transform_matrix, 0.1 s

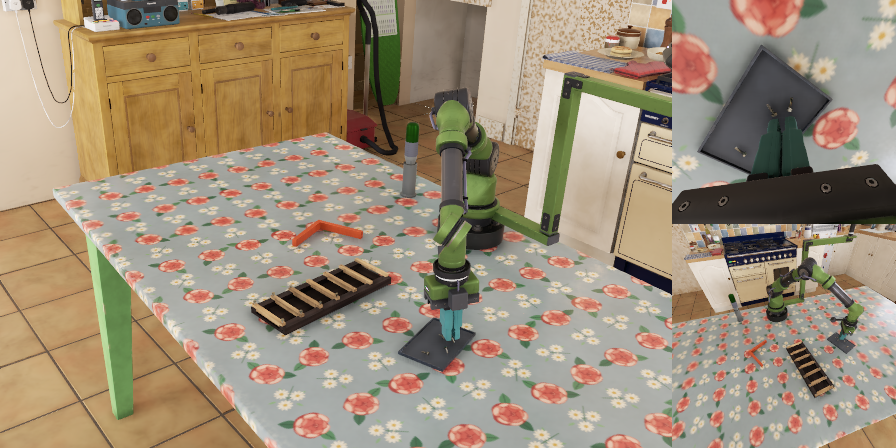R 382 325 30, -7 3 -100, -92 40 8, 6. Camera 1245 1129 814, -53 -73 -43, -82 58 2
matrix: -0.397 -0.915 -0.071 0.382 -0.918 0.395 0.035 0.325 -0.004 0.079 -0.997 0.030; gripper: 0.006

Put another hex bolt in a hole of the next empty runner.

matrix: -0.364 -0.928 -0.084 0.388 -0.922 0.371 -0.110 0.301 0.133 0.037 -0.990 0.052; gripper: 0.000
